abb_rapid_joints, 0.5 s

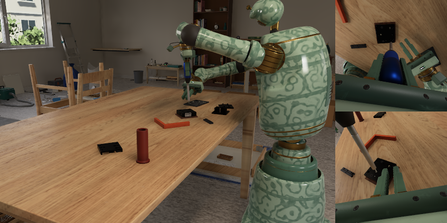R joints 82 35 -85 92 -72 38 -64, 560 10 87, 10 88 -47, 99 -12 -1, 11. L joints 123 22 -96 89 -103 107 63, 530 62 227, -3 -9 -100, 51 -86 6, 34. Torso joints 210. Base. Camera -92 1522 427, 44 -87 -25, -89 -45 0
T_ROB_R: MoveAbsJ [82.2,35.0,-84.6,92.0,-71.6,37.8,-63.7], vmax, fine, tool0;
T_ROB_R: g_MoveTo 11.5;
T_ROB_L: MoveAbsJ [122.6,22.0,-95.8,88.6,-103.0,106.5,62.8], vmax, fine, tool0;
T_ROB_L: g_MoveTo 34.4;
Set_torso [209.8];
Set_base [0.0,0.0,0.0];

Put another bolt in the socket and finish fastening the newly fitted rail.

T_ROB_R: MoveAbsJ [82.1,35.0,-84.4,92.0,-71.5,38.0,-64.3], vmax, fine, tool0;
T_ROB_L: MoveAbsJ [121.9,17.5,-98.4,90.6,-107.0,105.7,68.7], vmax, fine, tool0;
T_ROB_L: g_MoveTo 0.1;
